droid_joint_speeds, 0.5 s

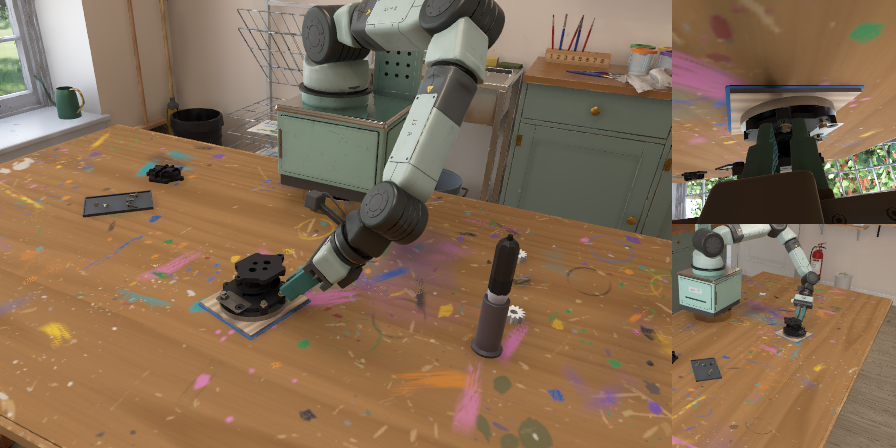R joints -60 74 -37 91 0 46 -57, 439 111 52, 9 -68 -73, 99 12 1, 16. Camera 1057 463 545, -80 -37 -47, -43 90 3

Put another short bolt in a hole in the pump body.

[-0.10, -0.40, -0.23, 0.20, 0.05, 0.15, 0.12, 0.78]
